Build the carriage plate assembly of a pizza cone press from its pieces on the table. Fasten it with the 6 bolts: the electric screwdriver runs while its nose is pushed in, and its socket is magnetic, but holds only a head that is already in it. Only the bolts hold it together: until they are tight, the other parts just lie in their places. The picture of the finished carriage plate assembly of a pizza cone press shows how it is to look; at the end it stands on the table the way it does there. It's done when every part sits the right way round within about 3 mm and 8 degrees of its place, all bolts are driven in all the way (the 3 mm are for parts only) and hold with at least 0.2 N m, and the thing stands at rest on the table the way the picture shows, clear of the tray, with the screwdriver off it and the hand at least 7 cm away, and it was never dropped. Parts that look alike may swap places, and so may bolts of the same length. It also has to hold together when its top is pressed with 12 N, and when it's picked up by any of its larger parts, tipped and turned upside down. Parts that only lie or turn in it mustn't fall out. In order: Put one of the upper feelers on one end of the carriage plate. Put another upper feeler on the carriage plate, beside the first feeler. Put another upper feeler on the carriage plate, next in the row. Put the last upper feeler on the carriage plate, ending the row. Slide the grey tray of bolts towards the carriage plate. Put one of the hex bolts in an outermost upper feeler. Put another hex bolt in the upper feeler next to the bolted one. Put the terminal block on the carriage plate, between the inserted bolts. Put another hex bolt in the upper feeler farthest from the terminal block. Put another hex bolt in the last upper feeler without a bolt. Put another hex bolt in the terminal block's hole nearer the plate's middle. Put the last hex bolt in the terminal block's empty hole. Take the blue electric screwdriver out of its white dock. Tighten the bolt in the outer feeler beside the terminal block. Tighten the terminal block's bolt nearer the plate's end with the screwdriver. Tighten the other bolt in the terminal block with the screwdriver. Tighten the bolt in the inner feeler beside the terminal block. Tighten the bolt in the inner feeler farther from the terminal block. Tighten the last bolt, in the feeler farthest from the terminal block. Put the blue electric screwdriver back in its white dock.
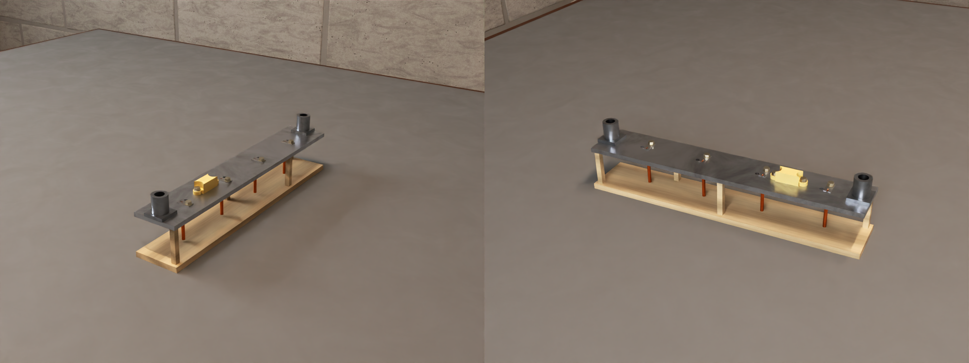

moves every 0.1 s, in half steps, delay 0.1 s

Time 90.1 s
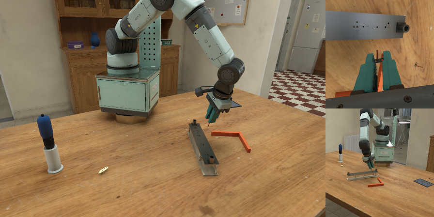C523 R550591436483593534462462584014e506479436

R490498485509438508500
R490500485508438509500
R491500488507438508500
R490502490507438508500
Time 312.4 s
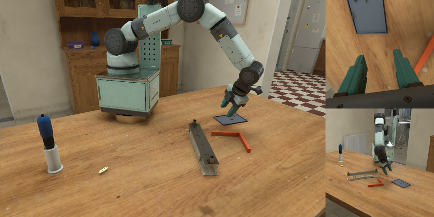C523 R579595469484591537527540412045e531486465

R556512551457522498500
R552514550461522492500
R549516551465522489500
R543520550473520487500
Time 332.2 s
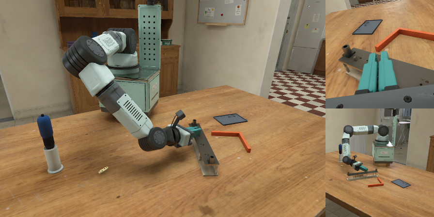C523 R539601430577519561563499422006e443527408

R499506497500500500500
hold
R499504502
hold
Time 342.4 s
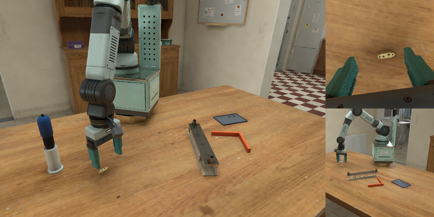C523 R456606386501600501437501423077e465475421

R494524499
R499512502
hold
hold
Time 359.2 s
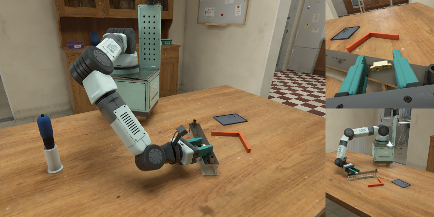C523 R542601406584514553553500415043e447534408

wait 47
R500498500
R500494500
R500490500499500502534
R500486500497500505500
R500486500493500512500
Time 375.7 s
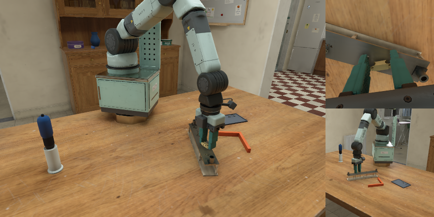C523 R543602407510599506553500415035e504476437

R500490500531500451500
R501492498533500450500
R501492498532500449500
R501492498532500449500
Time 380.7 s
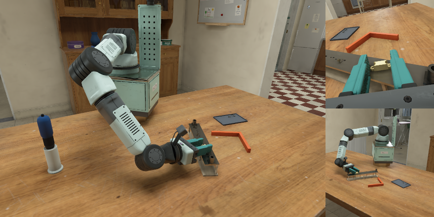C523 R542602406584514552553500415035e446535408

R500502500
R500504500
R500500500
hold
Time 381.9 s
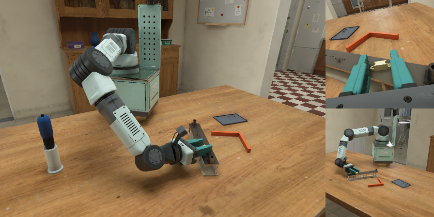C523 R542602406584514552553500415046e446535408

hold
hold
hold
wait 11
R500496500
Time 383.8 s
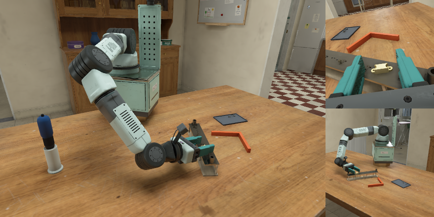C523 R542599406582517554555499417053e447531408

R498488499474476517500
R501490498466470520500
R501492498462464522500
R500494500459460520500
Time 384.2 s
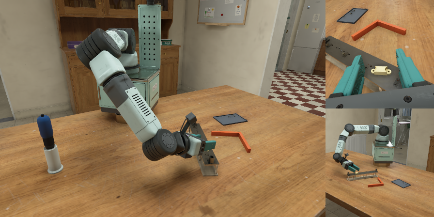C523 R542597406566541563572490432053e458517407

R498494499457460519500
R499496497456460516500
R501496498456460516500
R498498499457458515500
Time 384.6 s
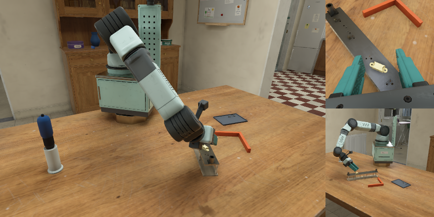C523 R542597406540568562590483461053e472504411

R498496499456458512500
R500496500457458510500
R500498500458458508500
R500498500457454507500
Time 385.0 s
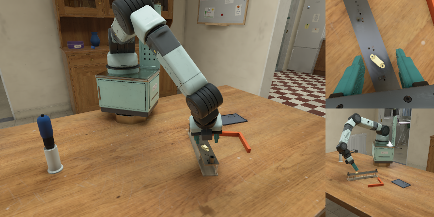C523 R542596406517587546598483496053e483492417

R498498499456456505500
R498498499458456506500
R498500499461460503500
R500500500465462501500
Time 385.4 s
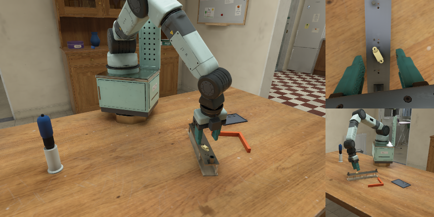C523 R541596406503598520594491532053e491481426

R498500499469468501500
R500502500476474502500
R500506500483480502500
R500508500490488501500
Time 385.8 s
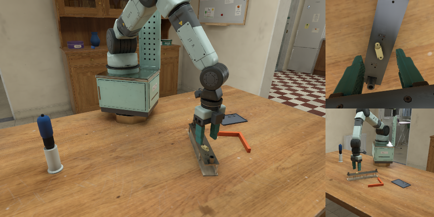C523 R541597406500600502586499551053e496475432

R500508500
R500506500
hold
hold
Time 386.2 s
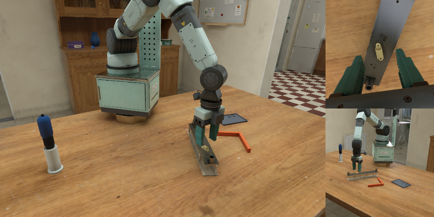C523 R541598405500600500585500553053e497476433

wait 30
R500502500500500500467
R500504500
R500506500
R500508500
R500512500
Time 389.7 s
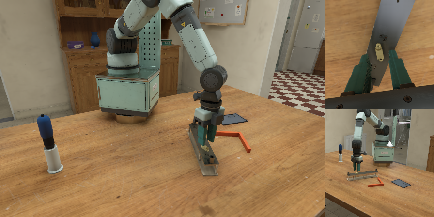C523 R541599405500600500585500553020e497477432

R500512500
R500512500
R500512500498502499500
R498512499
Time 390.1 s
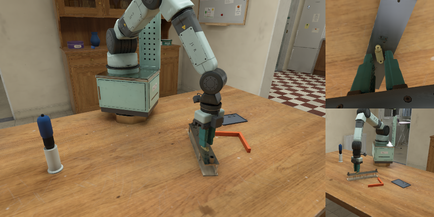C523 R541601405500600500585500553020e499478432

R498512499500500500500
R500510500
R500510500
R500508500
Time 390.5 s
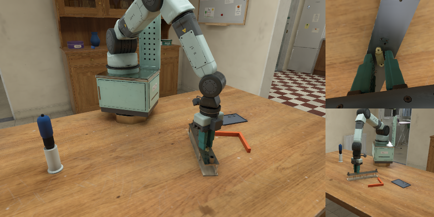C523 R541604405500600500585500552020e499480431

R500506500
hold
R499502502
R500500500500500500480
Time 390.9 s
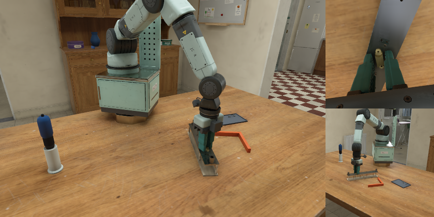C523 R541605405500600500585500552020e499480431

R500500500
hold
hold
hold
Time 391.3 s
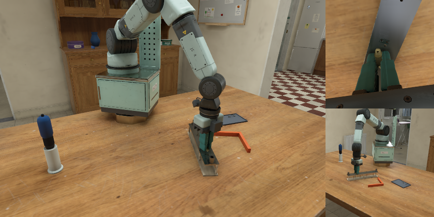C523 R541605405500600500585500552011e499480431

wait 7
R500500500
R502492501
R501484503500502500500
R500478512500506500500
R499476522500510500500
R500478537500516500500
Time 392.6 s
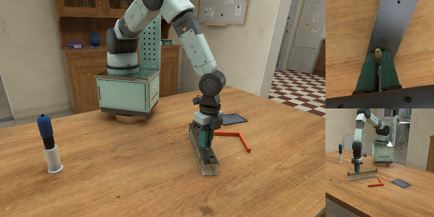C523 R541601407500600500587500550011e499476434

R496484551500524500500e507470527
R496490563500530500500
R495494569500532500500
R495498569500532500500
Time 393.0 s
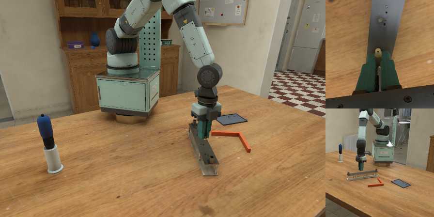C523 R540598418500600500594500533011e502470441

R495500564500530500500
R496504555500524500500
R496510546502520501500
R497516533502516501500
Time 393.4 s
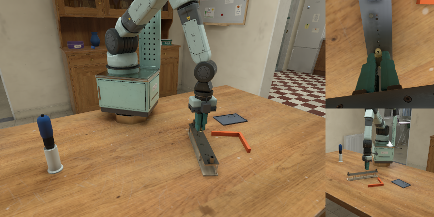C523 R539599431500600499599500513011e507467449

R499518522500510500500
R500518512
R500514504500502500500
hold
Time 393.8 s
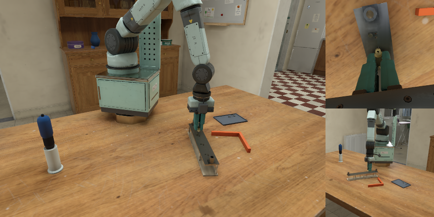C523 R539602435500600500600500507011e510469450

hold
R501500498
hold
hold
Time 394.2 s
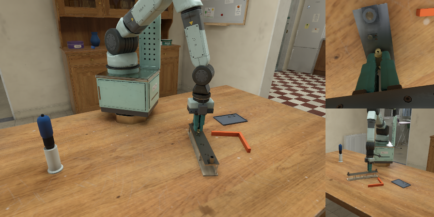C523 R539603435500600500600500506011e511469450

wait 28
R500502500498500499500
R500506500
R500506500
R500506500
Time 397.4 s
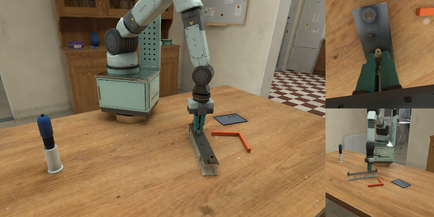C523 R539604435500600499600500507011e511470451

R500504500
R500504500
R500504500
R500504500
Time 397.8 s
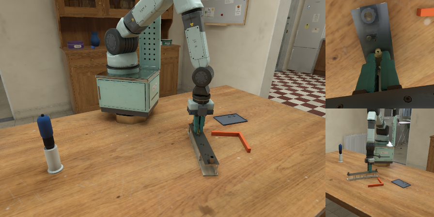C523 R539604435500600499600500507011e512470450

hold
R500502500
hold
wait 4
R500502500498500499514
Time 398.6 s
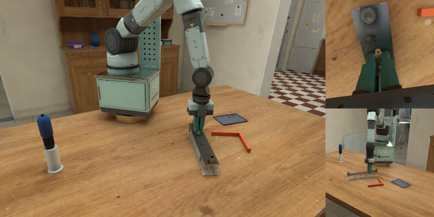C523 R539605435500600499600500507011e512470450

R500502500498500499511
hold
hold
hold
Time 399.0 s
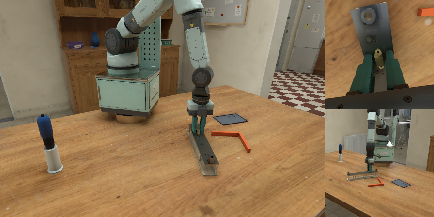C523 R539605435500600498600500507022e512470451

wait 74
R500498500
R500490500
R502480504500496500505
R512476511503488499500
R522476522503480499500
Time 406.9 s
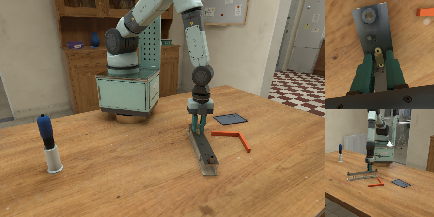C523 R540602436501600498600500509026e510468451

R534480533502470501500
R543486545503462502500
R550490554503456502500
R555492557503452502500
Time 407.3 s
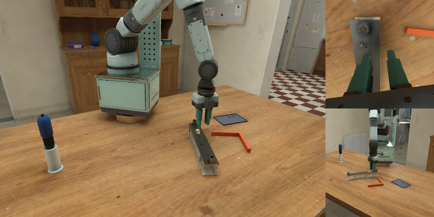C523 R549598445500600501593500536027e512467455

R556496560503452502500
R555500561503452502500
R552502562503452502500
R552502562503452502500
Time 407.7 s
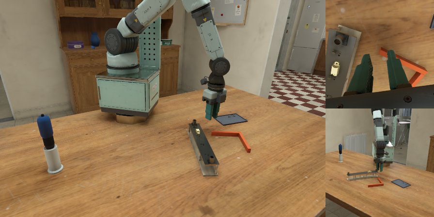C523 R561598458497600503574500567027e518470459

R552504562502452504500
R551504564502452504500
R549506563502452504500
R549510563501452503500
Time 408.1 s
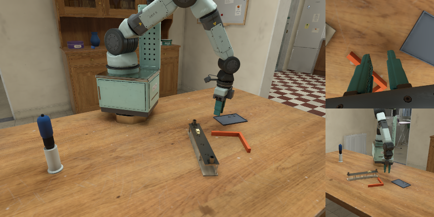C523 R570598470494600504550500586027e525476463

R550514566501452503500
R547516564501454503500
R544518560501456503500
R540520555501460503500
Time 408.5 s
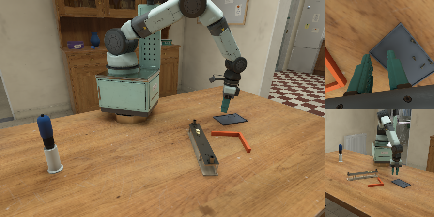C523 R581601483490600502517500599027e532485469

R532522548501466503500e527546522
R527526541499472502500
R520528530499480502500
R514526520500486500500
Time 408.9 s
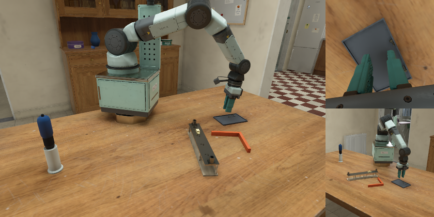C523 R587606493488599499493500600027e538494474

R507522511500492500500
R504518505
hold
hold
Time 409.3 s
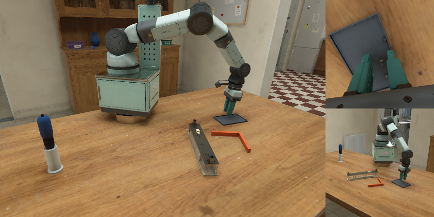C523 R589611495488599498488500599027e539498476

hold
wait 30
R500502500500500500486
hold
R500504500
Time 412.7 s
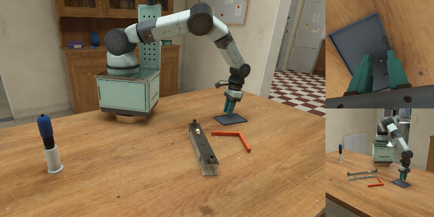C523 R589611495488599498488500599024e539498476

R500506500500498500500
R500508500
R500506500
R498506499
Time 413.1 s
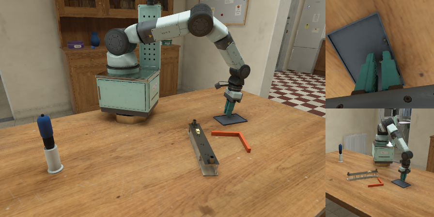C523 R589612495488599498487500599013e539499476

R498508499500498500500
R500508500
R500508500
R500510500
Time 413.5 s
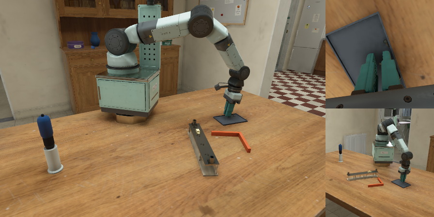C523 R589614495488599498487500599013e540500476

R500510500
R500508500
R500506500
R500506500
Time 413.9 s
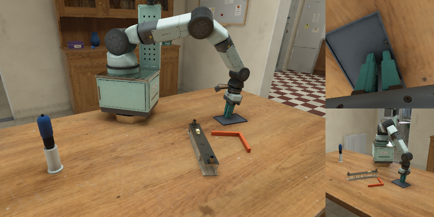C523 R589616495488599498487500599013e540501476

R500506500
R500506500
R500500500
hold
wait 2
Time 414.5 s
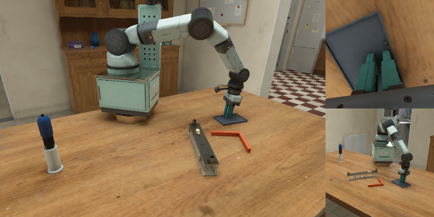C523 R589616495488599498487500599013e540502476

hold
hold
hold
hold
R500502500500500500487
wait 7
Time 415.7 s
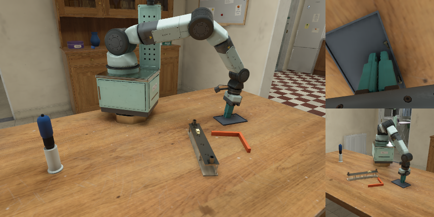C523 R589616495488599498486500599006e540502476

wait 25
R500496500
R500488500
R495476497500502500500
R484464488502504501500
R470460476501510505500
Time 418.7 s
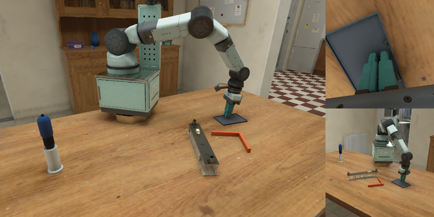C523 R588613495488599498487500599006e539497475

R457462466503520511500
R447466460505530515500
R442468453508538518500
R438472451510542519500
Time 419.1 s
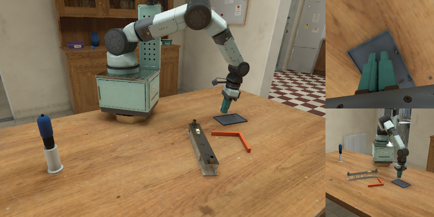C523 R578605487481598504505497600006e533490466

R441476455511546520500
R445478455511548520500
R450480455512548519500
R451482453514548520500
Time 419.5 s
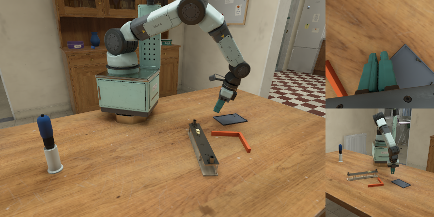C523 R566600477471593520539492592006e525486454

R456484456515548518500
R460486454515550518500
R463488451516550516500
R467490449514552515500
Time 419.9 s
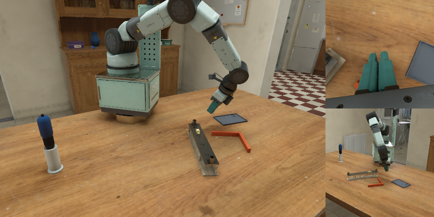C523 R557596468470586541570490571006e516487442

R472490449515552513500
R473492450516552512500
R475492447517552510500
R478492441518552508500
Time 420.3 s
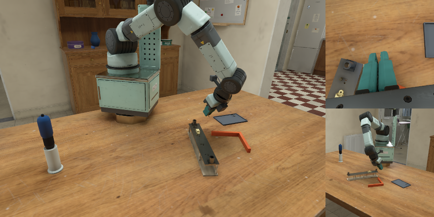C523 R551594457482578560592492538006e505489430

R483494442517550507500
R485496441516550504500e435518453
R486496436516552504500
R488496433517554503500
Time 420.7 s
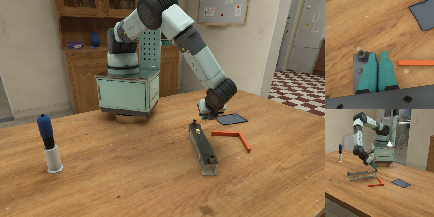C523 R547593444504569572600494500006e491492420

R489496431516552500500
R491498431514552499500
R492500426514552499500
R493502427514550496500
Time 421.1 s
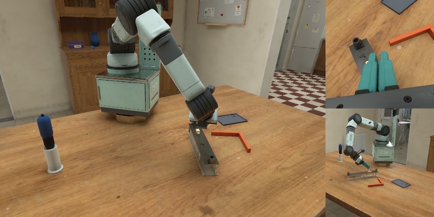C523 R544592427536560572590497457006e477496414

R494504423512550495500
R495506421510550494500
R494508425508546493500
R494508430508542493500
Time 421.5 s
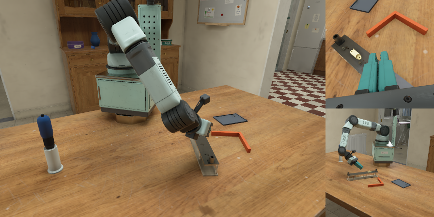C523 R543593413559553561572499431006e464502410

R495510440506536494500
R497514450503530495500
R495518460503522495500
R498518476502514497500
